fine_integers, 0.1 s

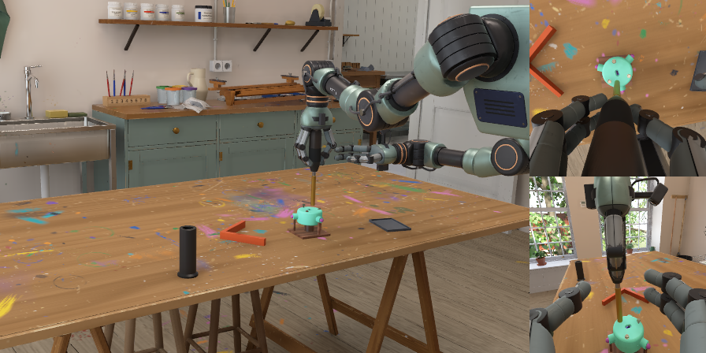R 632 0 218, 28 96 -1, 96 -28 1, 59, tips 0 -39 146, 12 37 147, -12 37 147. L 656 90 212, 0 -1 -100, -28 -96 1, 22, tips 0 19 145, 12 -20 147, -12 -19 146. Base. Camera -747 1258 553, 80 -57 -21, -58 -82 3
63168,24,21850,-14212,-10739,-14157,5940,0,-3911,14588,1151,3734,14687,-1152,3745,14696,65607,9003,21209,31044,-4405,55,2169,0,1933,14527,1152,-1964,14659,-1151,-1930,14647,0,0,0

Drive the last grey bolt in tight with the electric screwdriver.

63149,31,21866,-14211,-10741,-14158,5957,0,-3886,14585,1152,3765,14690,-1152,3776,14699,65590,9010,21319,31044,-4406,62,707,0,753,14113,1152,-1044,14357,-1152,-1162,14361,28,0,0
